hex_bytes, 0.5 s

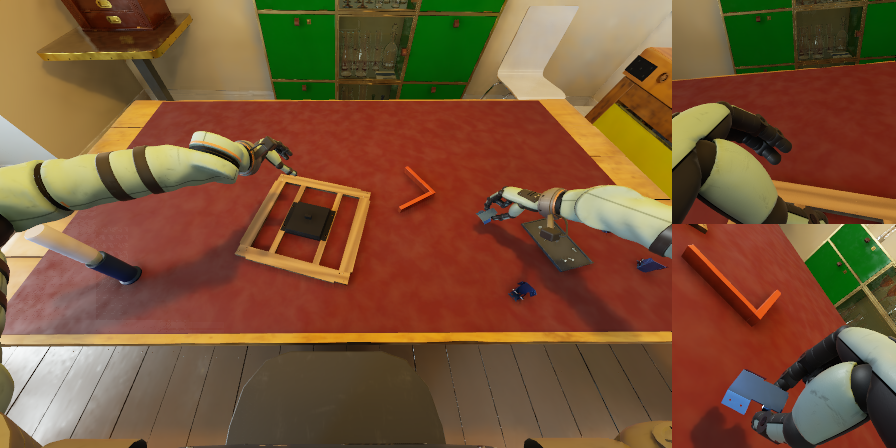R 410 476 348, -8 99 15, -46 -17 87, 9, tips 14 24 104, 13 54 105, 5 38 53. L -112 375 421, 61 76 21, 31 2 -95, 53, tips 13 -7 105, 18 -73 106, 3 -72 105. Base. Head 0 46. Camera 539, 0 84 55, 100 0 0

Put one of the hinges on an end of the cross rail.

C4493F5E694FB1382EFFF7F4802805800800800800800800A14BD38B6A8398ECEEA308057897FD800877803800866803800800800800800
